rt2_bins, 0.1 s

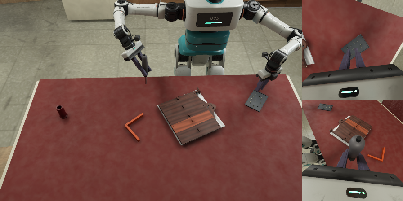R 415 -397 224, 38 52 -77, 80 -60 -1, 31. L 459 265 116, -6 -3 -100, -43 90 0, 18. Base. Camera 1405 -359 1235, -61 -1 -79, 0 100 -2

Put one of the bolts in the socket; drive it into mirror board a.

0 128 128 128 128 128 128 254 131 129 124 131 124 105 227 128 128 128
